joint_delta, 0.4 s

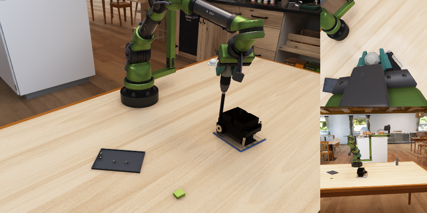R joints 15 38 20 68 -111 -140 96, 394 58 237, -54 39 -74, 60 80 -1, 35. Camera 875 -647 553, -66 58 -48, 66 75 0

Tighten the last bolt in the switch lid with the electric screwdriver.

R501499497507492515481465
